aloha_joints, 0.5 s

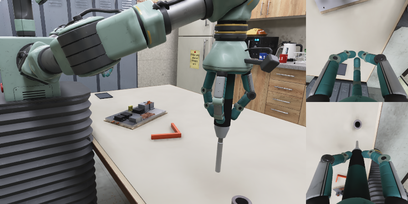R joints 151 80 -131 66 -146 144 -44, 346 -677 267, 1 1 -100, -87 49 0, 27, tips 0 -22 146, 20 10 146, -16 13 145. L joints 117 59 -104 117 -110 112 -119, 415 296 210, 0 0 -100, -75 -67 0, 8, tips 0 12 147, 10 -6 146, -11 -6 146. Torso joints 274. Base. Camera -11 -1000 421, 48 83 -27, 87 -50 1
[2.041, 1.031, -1.819, 2.039, -1.925, 1.955, -2.070, 0.06, 0.000, 0.012, 0.147, 0.010, -0.006, 0.146, -0.011, -0.006, 0.146, 2.631, 1.393, -2.280, 1.159, -2.542, 2.520, -0.768, 0.19, 0.000, -0.022, 0.146, 0.020, 0.010, 0.146, -0.016, 0.013, 0.145, 0.274, 0.000, 0.000, 0.000]

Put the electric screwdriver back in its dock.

[2.041, 1.039, -1.821, 2.038, -1.925, 1.953, -2.078, 0.05, 0.000, 0.012, 0.147, 0.010, -0.006, 0.146, -0.011, -0.006, 0.146, 2.642, 1.393, -2.283, 1.173, -2.551, 2.532, -0.766, 0.09, 0.000, 0.009, 0.128, -0.018, -0.011, 0.117, 0.018, -0.010, 0.115, 0.274, -0.001, -0.070, 0.000]
